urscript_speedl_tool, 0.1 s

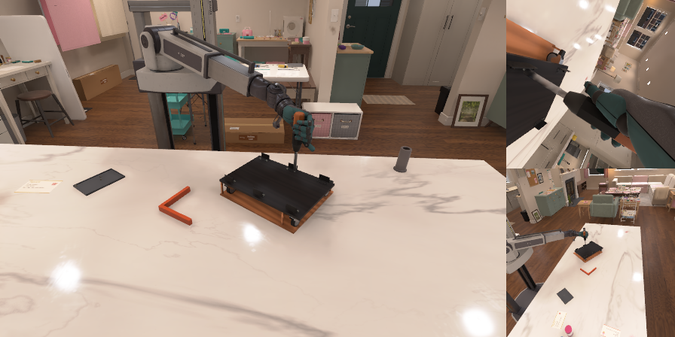R 133 370 762, -27 29 -92, 96 8 -26, 0, tips 65 96 78, 21 41 86, 5 33 78, -11 31 73, -28 39 72. Base. Camera 573, 0 52 86, 100 1 0

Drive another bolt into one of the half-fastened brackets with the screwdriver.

speedl(in_tool([0.003, 0.011, -0.013, 0.00, 0.00, 0.00]), a=5)
rq_move(255)
set_thumb([0.000, 0.000, 0.000])
set_index([0.000, 0.000, 0.000])
set_middle([0.000, 0.000, 0.000])
set_ring([0.000, 0.000, 0.000])
set_little([0.000, 0.000, 0.000])
set_base([0.000, 0.000, 0.00])
